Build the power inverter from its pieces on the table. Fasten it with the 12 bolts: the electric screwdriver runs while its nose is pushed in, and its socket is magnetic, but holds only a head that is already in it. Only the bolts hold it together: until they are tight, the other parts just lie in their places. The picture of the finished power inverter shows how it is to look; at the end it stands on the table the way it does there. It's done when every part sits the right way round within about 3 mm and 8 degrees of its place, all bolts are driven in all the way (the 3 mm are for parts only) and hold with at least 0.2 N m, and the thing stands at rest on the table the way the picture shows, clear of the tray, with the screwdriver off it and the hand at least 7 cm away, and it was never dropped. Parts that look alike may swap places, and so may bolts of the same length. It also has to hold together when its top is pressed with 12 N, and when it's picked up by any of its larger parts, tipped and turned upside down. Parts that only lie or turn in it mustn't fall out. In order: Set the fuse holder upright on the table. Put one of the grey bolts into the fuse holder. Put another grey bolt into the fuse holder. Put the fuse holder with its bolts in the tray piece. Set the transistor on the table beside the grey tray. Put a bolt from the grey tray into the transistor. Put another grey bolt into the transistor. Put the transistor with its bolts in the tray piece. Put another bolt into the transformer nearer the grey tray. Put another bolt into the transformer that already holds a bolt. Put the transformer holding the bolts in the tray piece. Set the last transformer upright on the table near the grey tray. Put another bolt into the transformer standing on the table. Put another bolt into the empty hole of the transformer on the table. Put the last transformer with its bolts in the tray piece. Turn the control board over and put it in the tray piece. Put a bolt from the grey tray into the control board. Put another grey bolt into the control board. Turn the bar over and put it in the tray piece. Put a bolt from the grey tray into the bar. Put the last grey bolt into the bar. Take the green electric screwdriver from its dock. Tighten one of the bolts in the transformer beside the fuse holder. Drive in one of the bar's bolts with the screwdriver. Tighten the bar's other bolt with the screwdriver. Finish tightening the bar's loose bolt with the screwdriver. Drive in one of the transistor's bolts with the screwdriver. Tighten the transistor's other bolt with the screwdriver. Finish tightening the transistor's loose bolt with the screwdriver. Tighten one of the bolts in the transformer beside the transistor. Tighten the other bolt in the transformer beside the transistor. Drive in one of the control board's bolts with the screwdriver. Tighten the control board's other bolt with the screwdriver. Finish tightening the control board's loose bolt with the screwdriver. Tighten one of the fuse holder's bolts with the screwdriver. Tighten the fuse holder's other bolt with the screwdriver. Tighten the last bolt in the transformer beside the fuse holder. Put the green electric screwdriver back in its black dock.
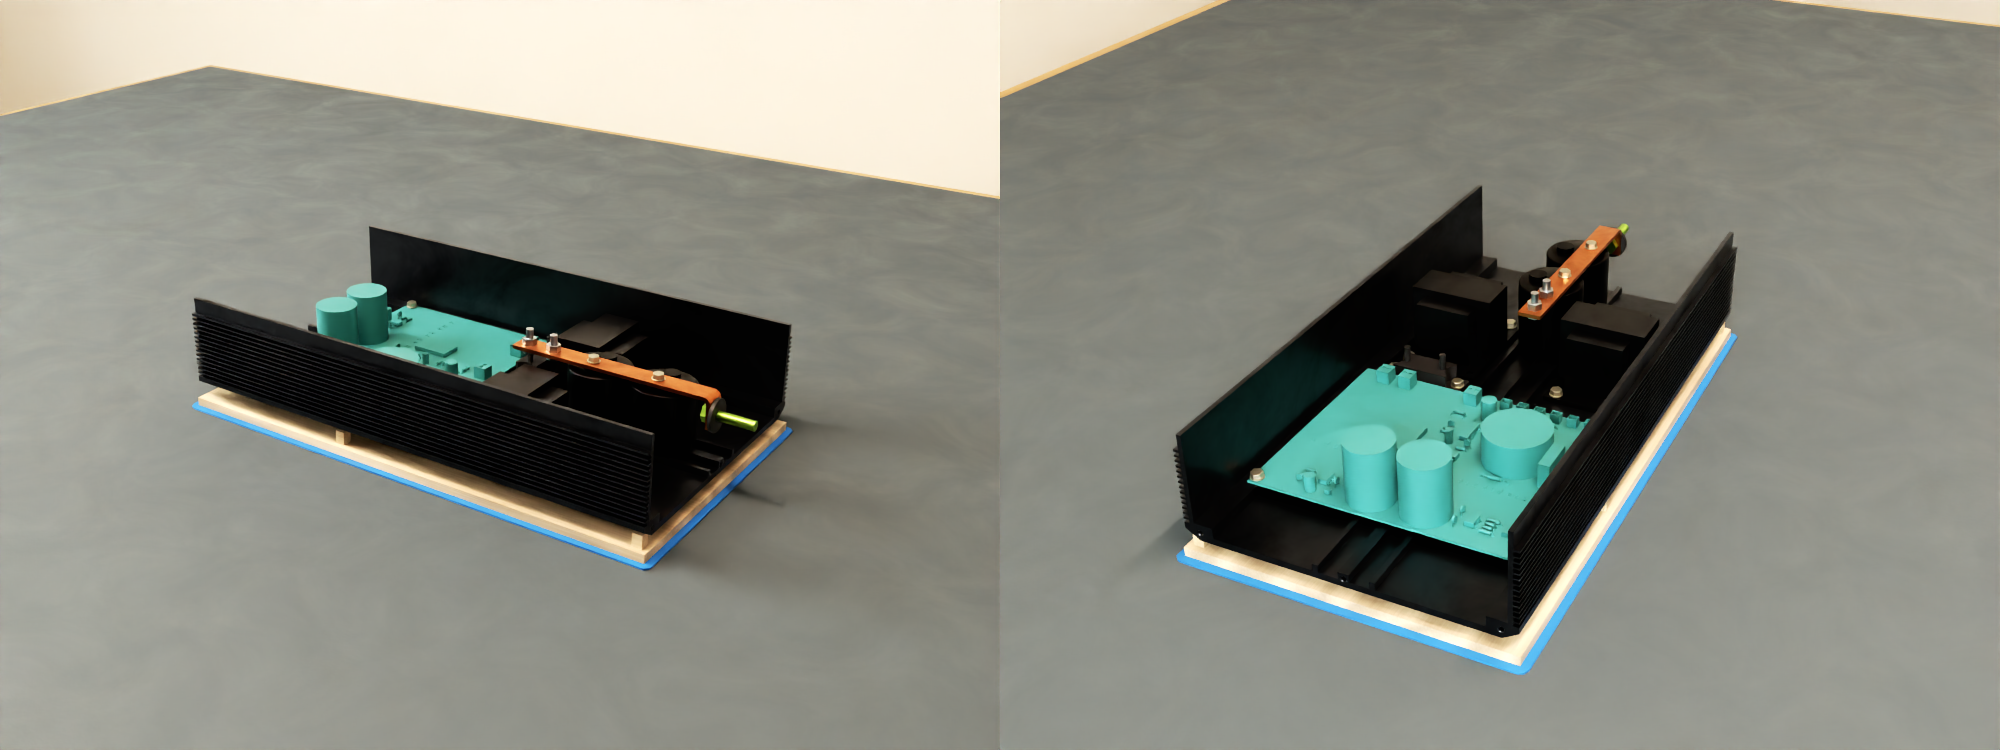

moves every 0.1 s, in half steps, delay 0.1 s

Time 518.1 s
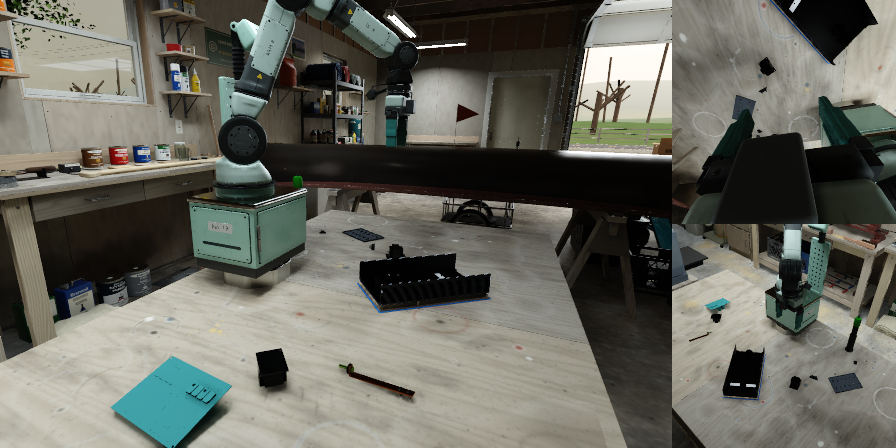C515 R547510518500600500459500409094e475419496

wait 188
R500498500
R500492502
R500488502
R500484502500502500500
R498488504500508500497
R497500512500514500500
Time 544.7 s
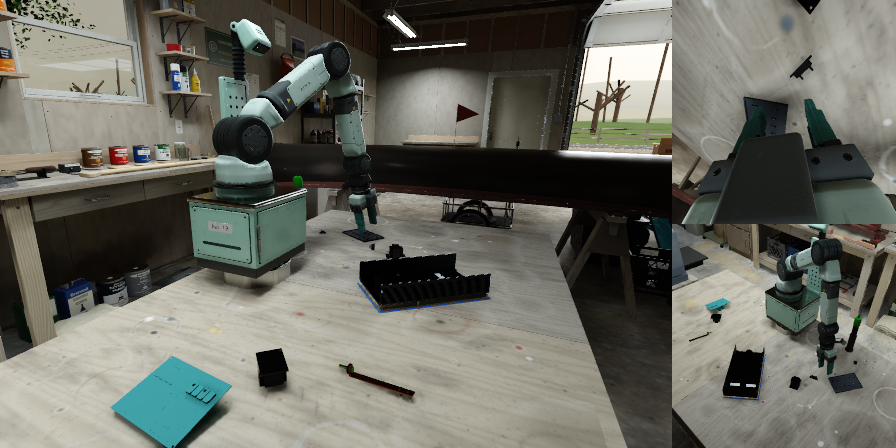C515 R532584565522597512443523421057e494451543

R489502475476456484507
R491504469472458487500
R493510469473464489500
R495512472477470490500
R498512478483478494500
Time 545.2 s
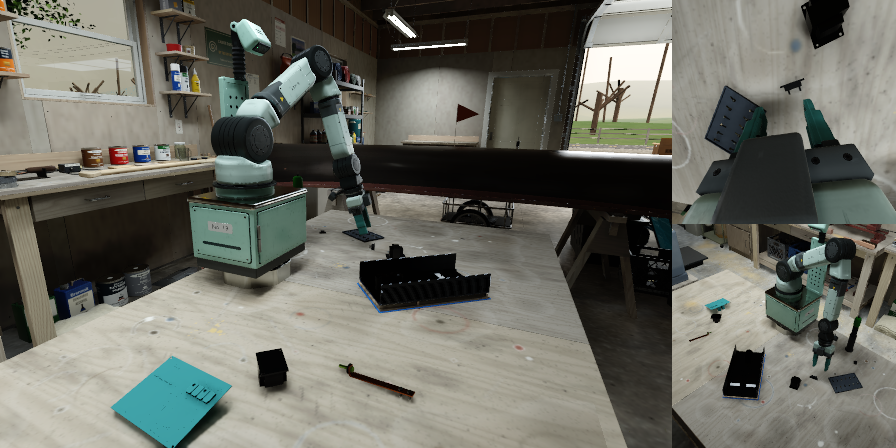C515 R530586557532595501480508402054e481455555

R500512486488486497500
R503512492
R504508496498498500500
hold
hold
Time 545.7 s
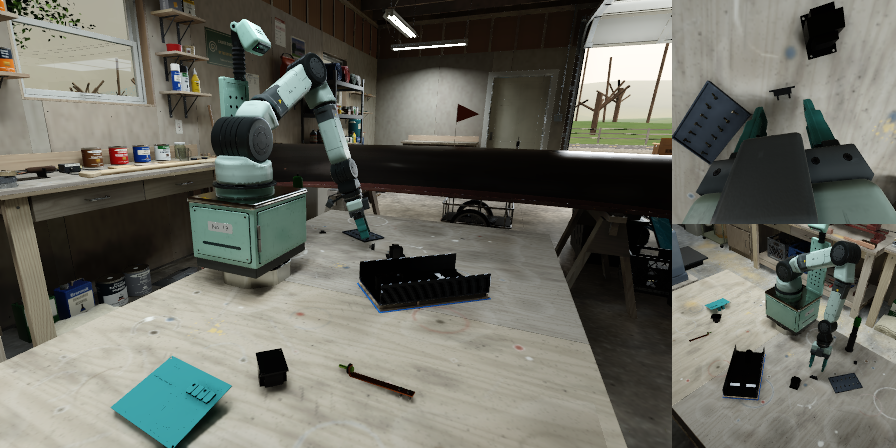C515 R530589554534594497490500401054e480458558

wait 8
R500502500
R502508502
R504516502
R508524501
R512532501
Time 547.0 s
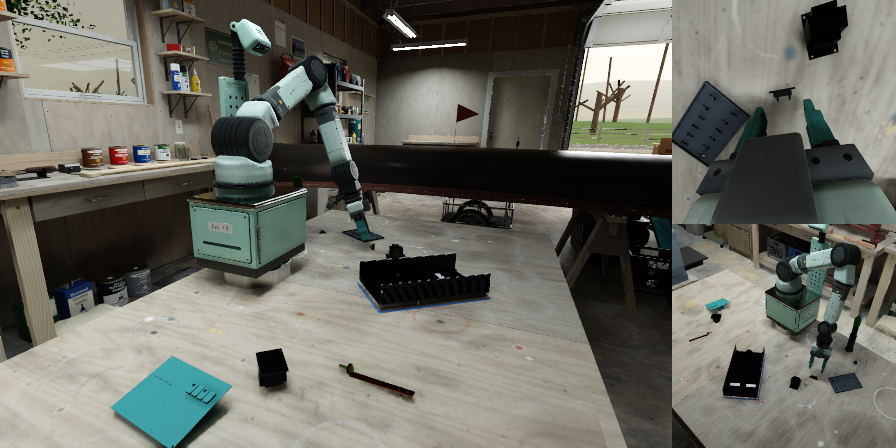C515 R531591555534594497490500401054e481461559

R512534501
R508530499
R506518499
R504510500
hold
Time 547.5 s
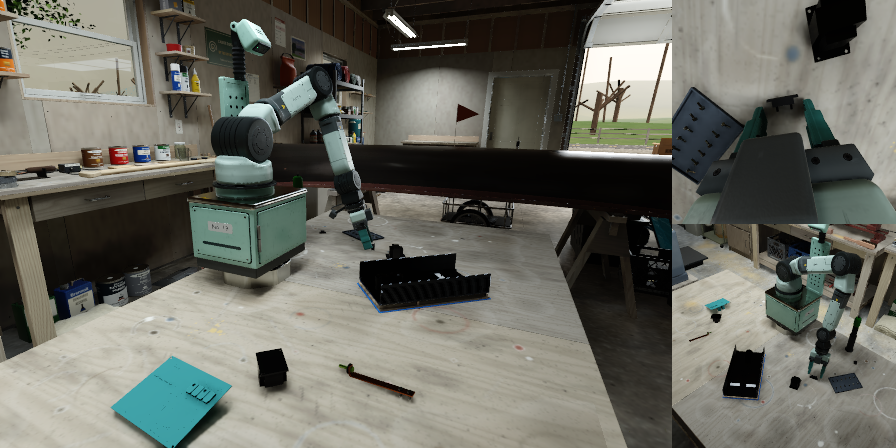C515 R533598555534594497490500401054e484467561

hold
R500500500500500500460
R500500500500500500460
R500500500500500500460
R500500500500500500460
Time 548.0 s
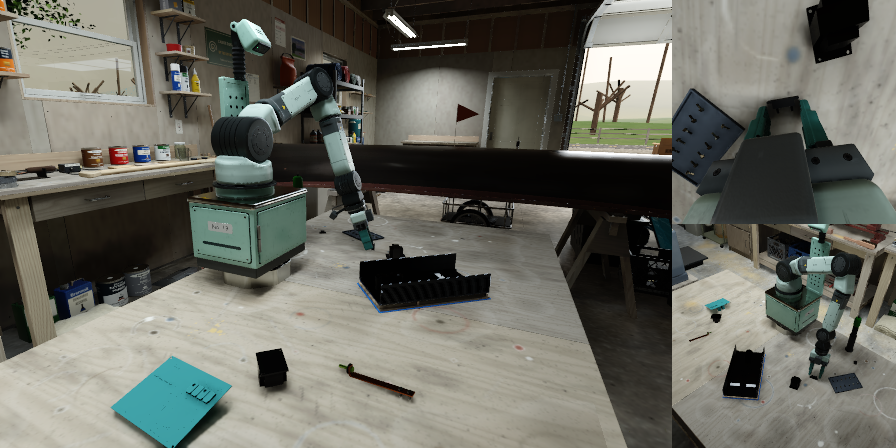C515 R534599555534594497490500401037e485467561

R500500500500500500470
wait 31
R500498500
R500494500
R498488500
R496480502500500504500
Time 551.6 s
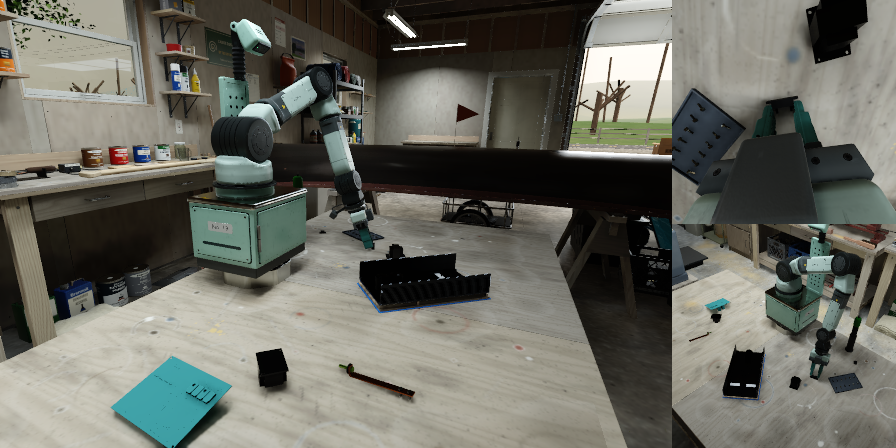C515 R533597555534594497490500401029e484466560

R492476503501500512500
R486478503500500522500
R483480506501500532500
R479488508505500542500
R475494509505500550500
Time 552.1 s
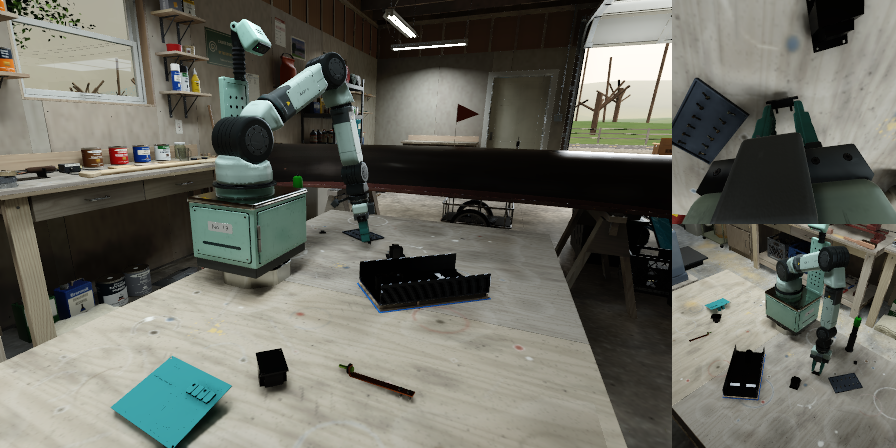C515 R529592556511599498490499401029e501457541

R473496511506500554500
R473496513506500556500
R471498513508500557500
R469498513508502557500
R471496513506502558500
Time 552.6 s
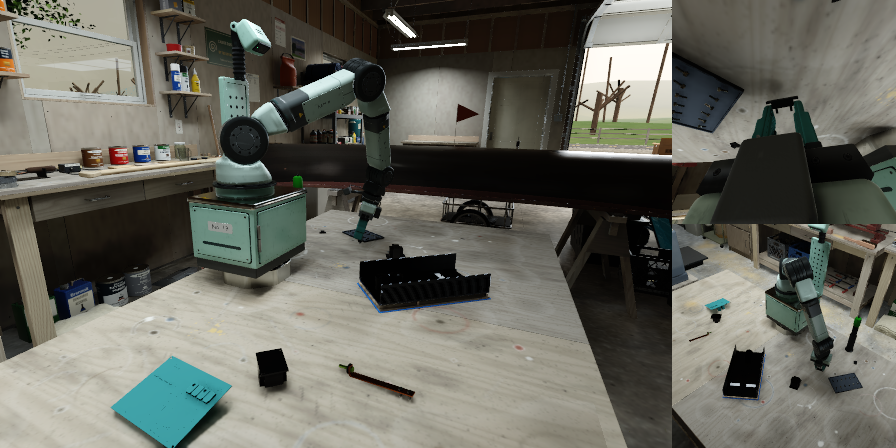C515 R522591559461592504490500401029e524470516

R473496513506500556500
R473496513506500556500
R475498513506500554500
R479504510505500546500
R483510510502500538500
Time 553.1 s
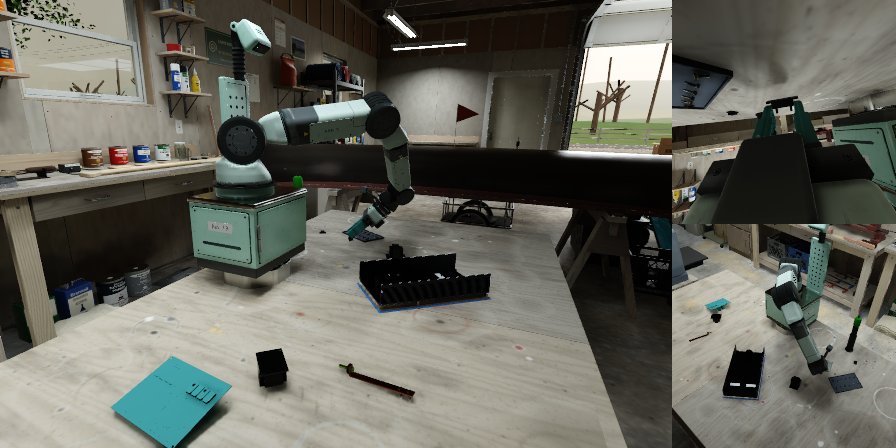C515 R515590563422562508490501401029e533494510

R489516505501500528500
R490518503502500518500
R494518503501500508500
R498514500
R500508500
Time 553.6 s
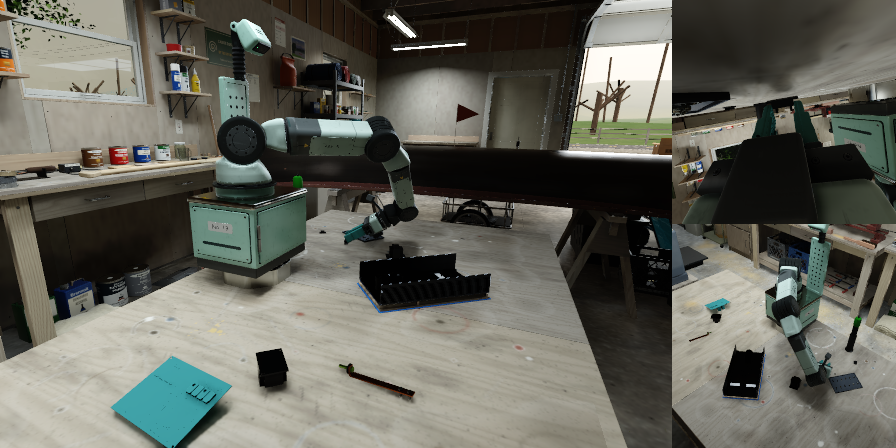C515 R513594564414550509490500401029e533506511

R502504500
hold
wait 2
R498502500
R498506500
R500508500
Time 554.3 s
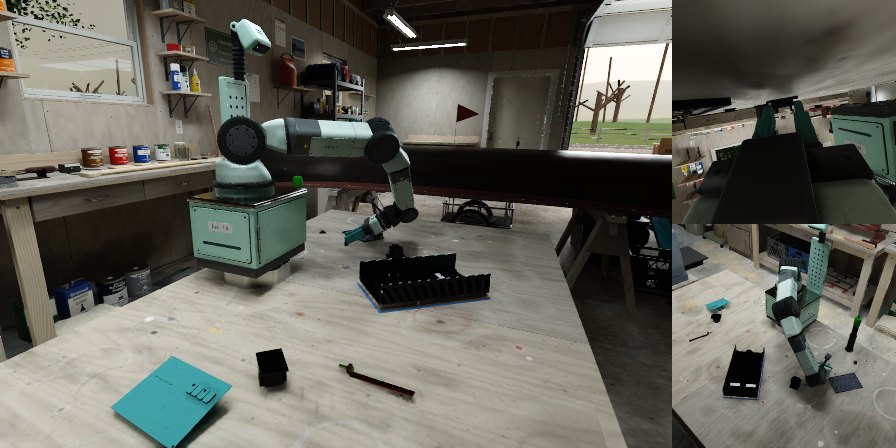C515 R513595564414550509490500401029e533507512

R500506500
R500504500
R500500500
hold
hold
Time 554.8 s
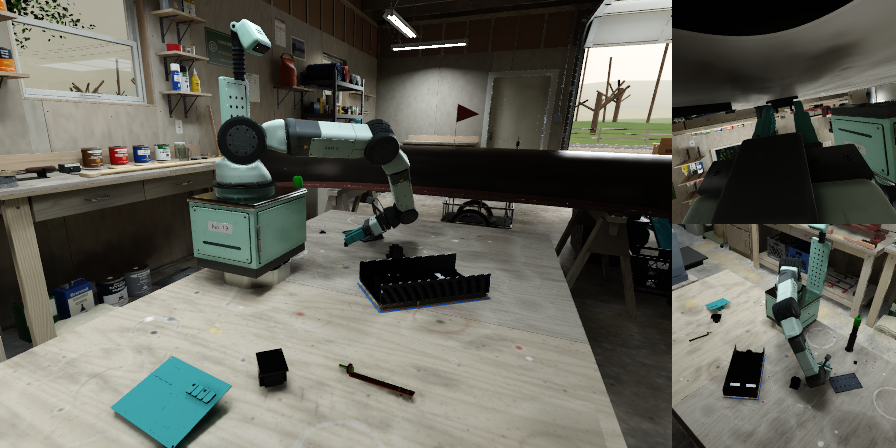C515 R513596564414550509490500401029e533507512

hold
hold
hold
R500500500500500500525
hold
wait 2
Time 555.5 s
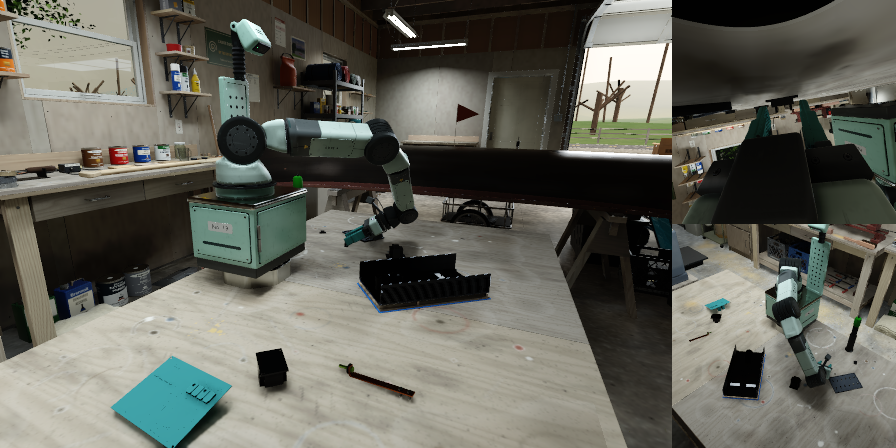C515 R513596564414550509490500401054e533507512

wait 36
R502498500
R508496499
R516492498
R522484500500502498500
R527478505495504492503
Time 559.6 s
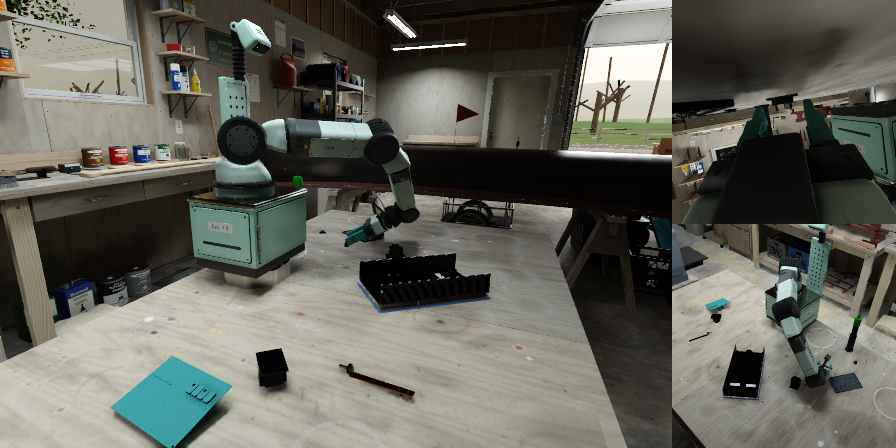C515 R516594563414550509490500401054e533506511

R529478511491504487500
R526478521488506479509
R522478532485510471500
R516480538480514464506
R515482545477518458500
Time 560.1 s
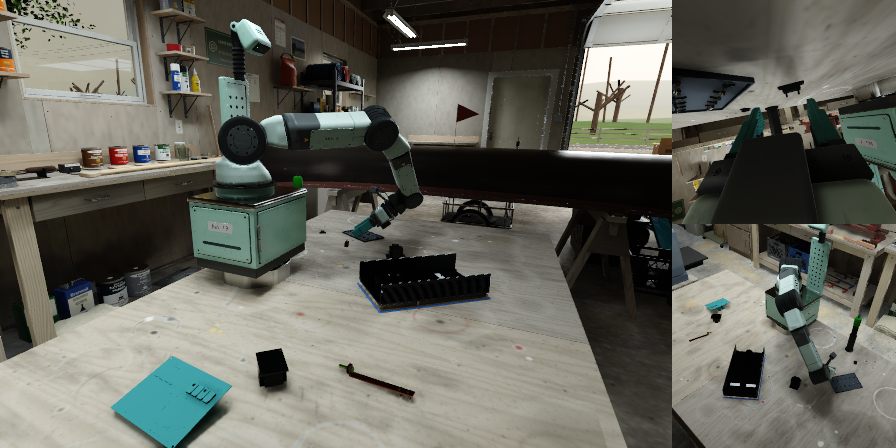C515 R522588569426566508482492402069e530491517

R511484547479520458507
R511482549481520456500
R511478547483522456507
R509476547485522457500
R511478547487522457504
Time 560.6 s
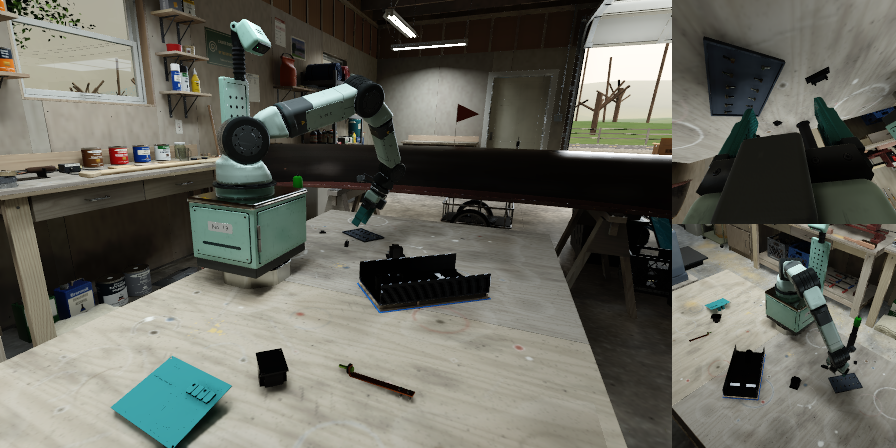C515 R526583582460592504458486410083e517470532

R513476547489524457500
R511476543492522461503
R509482531495518468500
R507488523497514476500
R506492515498508484500
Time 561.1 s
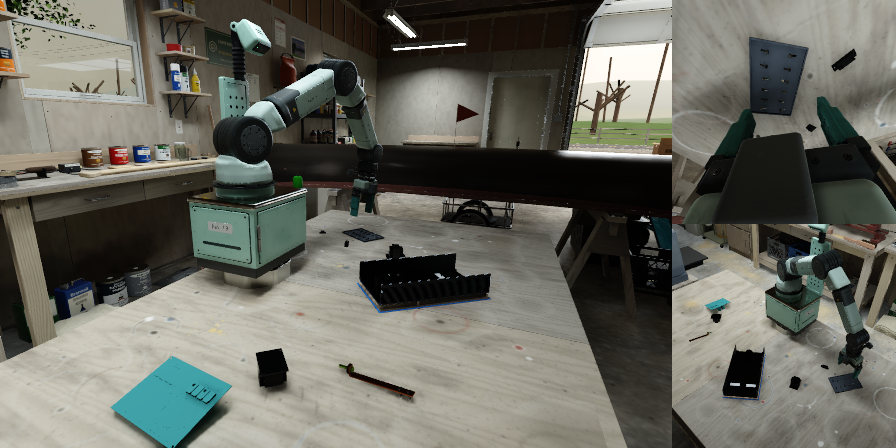C515 R529578593494600501438497422090e500460545

R501496510499504490500
hold
hold
hold
hold
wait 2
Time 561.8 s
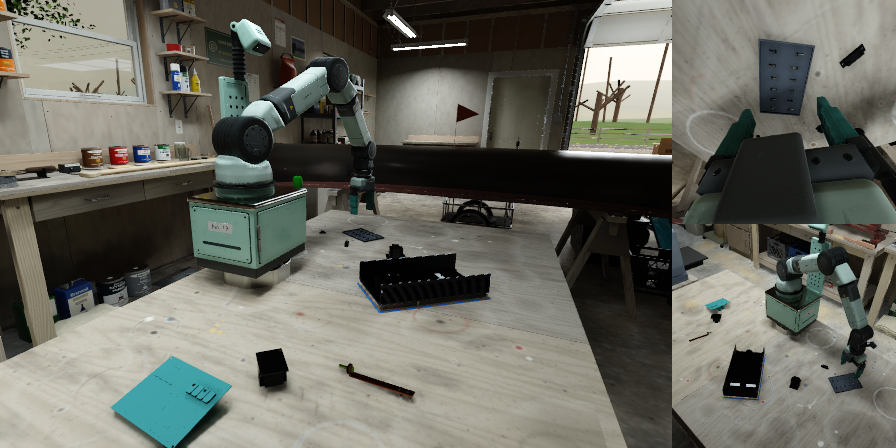C515 R529577594500600501436501424090e497459547

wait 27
R500500500502498500503
R500500500504496502500
R500502500510490503492
R498506500516484502500
R498508496524478501480
R497510494530470499500
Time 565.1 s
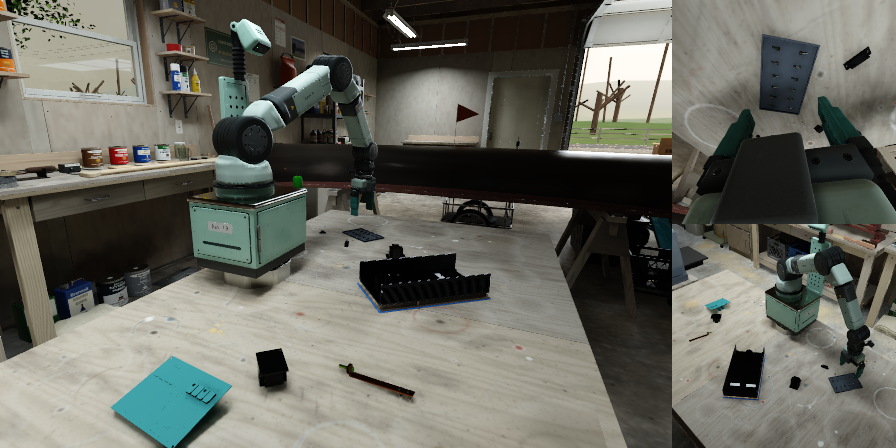C515 R529578594498599510443507418079e502458541

R497510494534466496490
R495512494535464492500
R499512492533464484489
R501510490530464477500
R501510490523466471489
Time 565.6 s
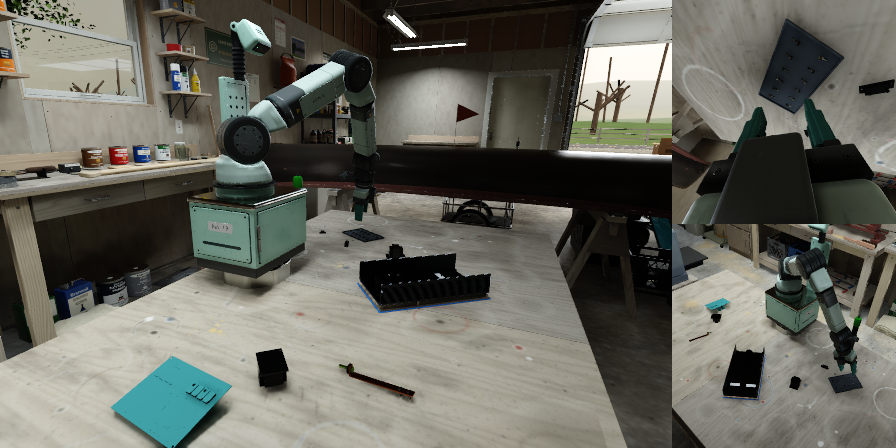C515 R528581592499592539474537411052e515460524

R501512490516468466500
R503512492512472460491
R505512489505476457500
R505510487499478456492
R507508489495480452500e420496597
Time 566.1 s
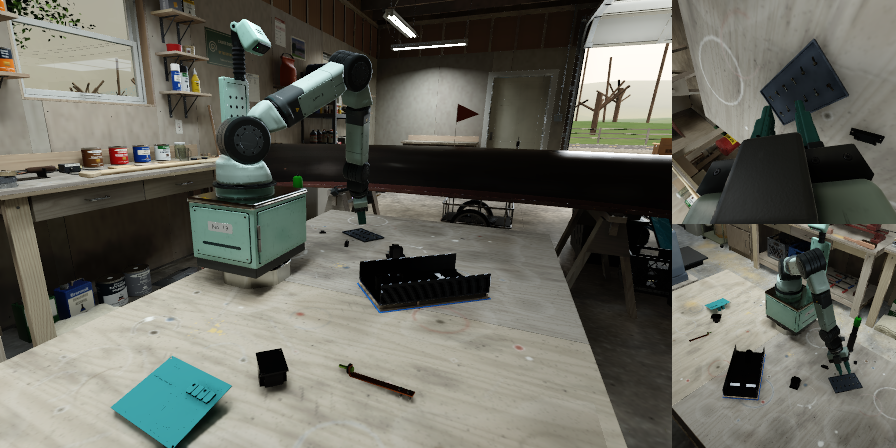C515 R529584590516585551511549414032e511459530

R509508489491484451492
R509508489488486449500
R511508487487490451496
R509508489483492452500
R507510489481494456500
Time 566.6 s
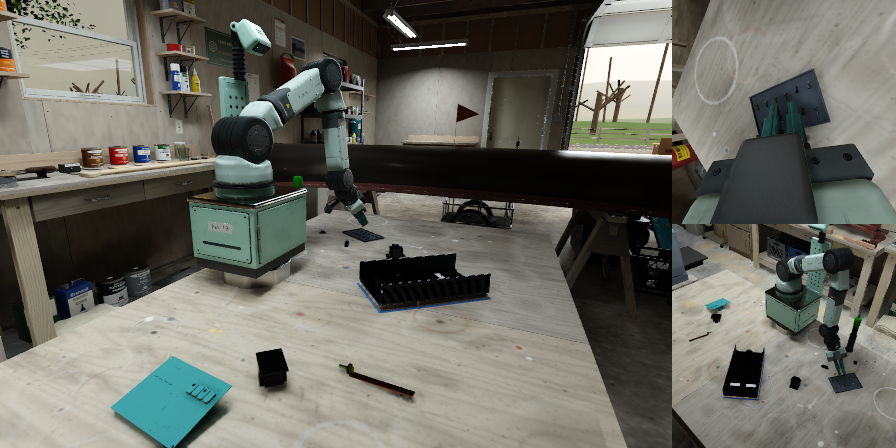C515 R531586586547574548546526415012e485463559

R505514489484496462500
R505516491487496471500e439550549
R504516496492498481500
R500516498495500489503
R498516498497500494500
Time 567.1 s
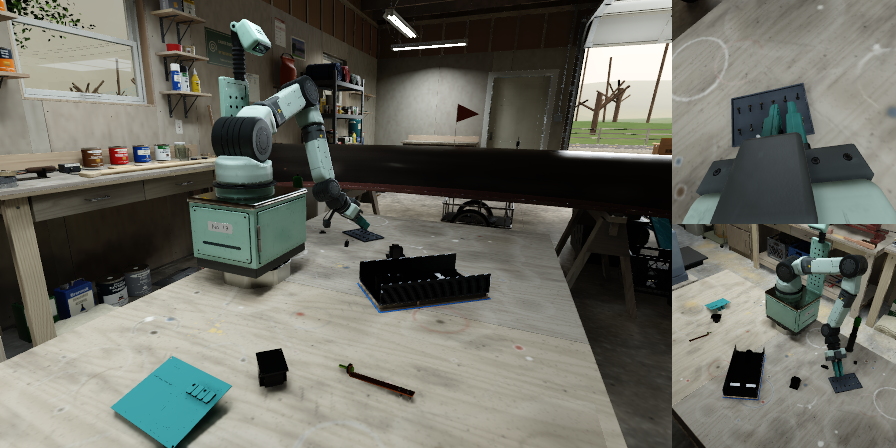C515 R532589584564564542553502415012e471475570

R498512498
R498506500500500500496
hold
R500500500
hold
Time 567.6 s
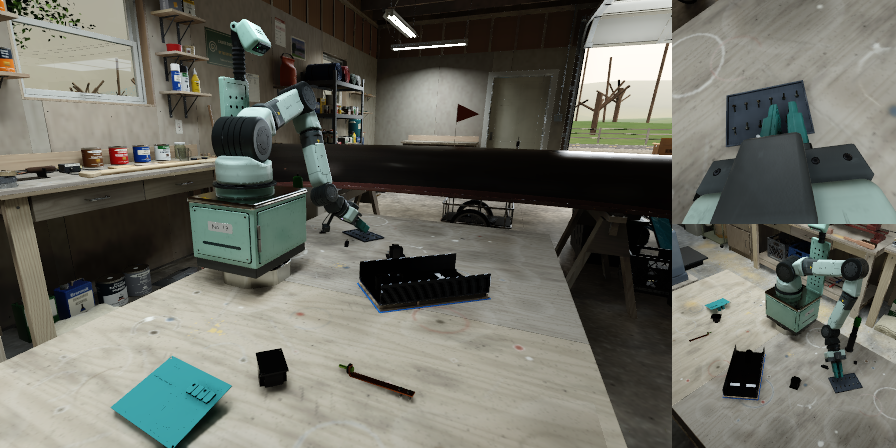C515 R532591584565563541553500415011e471477571

hold
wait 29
R500504500
R500508502
R500514502
R500516500
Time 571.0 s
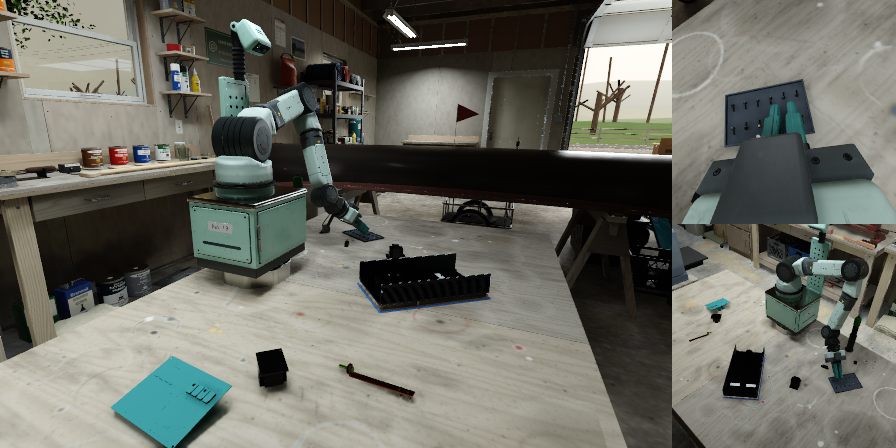C515 R532593585565563541553500415011e471478571

R500518500
R500516500
R500512500
R500508500
hold
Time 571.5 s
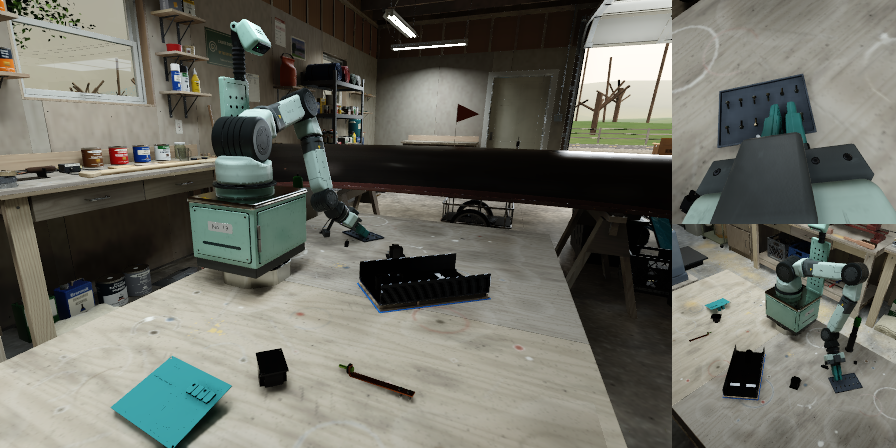C515 R532596584565563541553500415011e472481572

hold
hold
hold
R500500500500500500489
hold
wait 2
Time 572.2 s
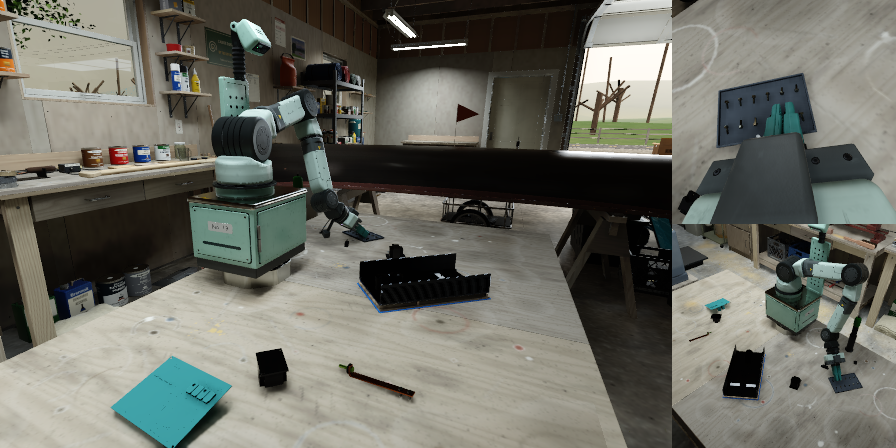C515 R532597584565563541553500415006e472482572

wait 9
R500496500
R500490498498500500500
R498482498494498501500
R496480496490496503500
R493482493481494508500
R489484489473492509500
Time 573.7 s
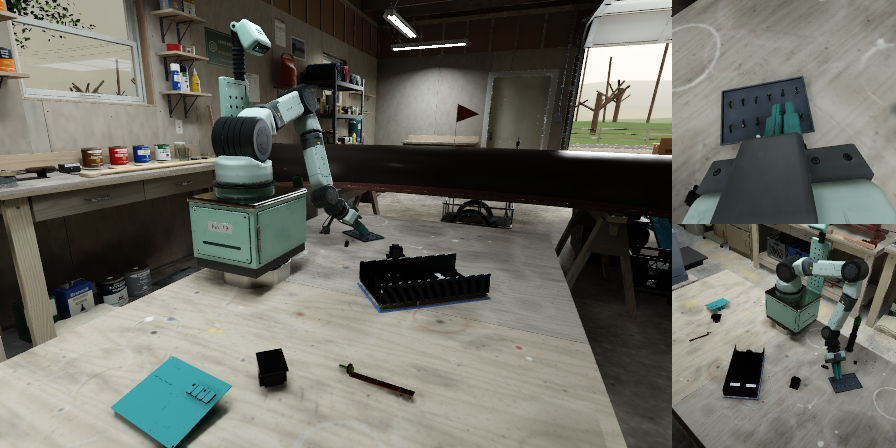C515 R531593584563567539555496417006e470475570

R485490490465488512500
R481498488460484516500
R480500486456480519500
R480502484456478521500
R480504484458478523500
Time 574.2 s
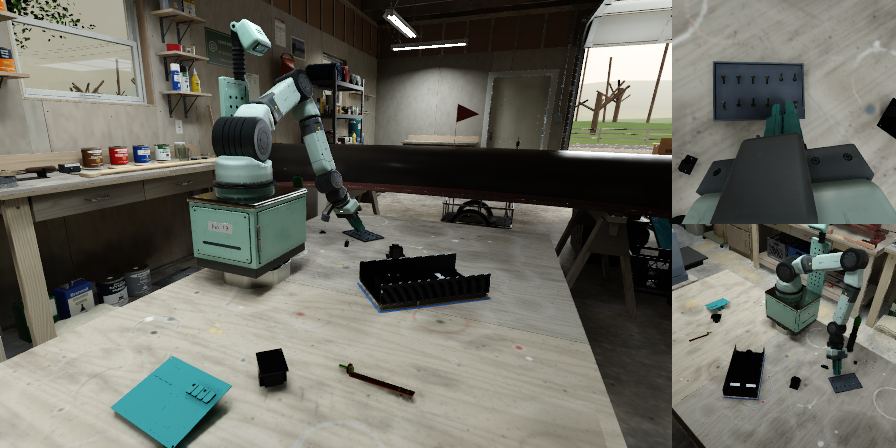C515 R527592580548585520569477431006e468465567

R480504484460478522500
R480502484462478524500
R480500482463476526500
R480500480463476528500
R480498482465476530500
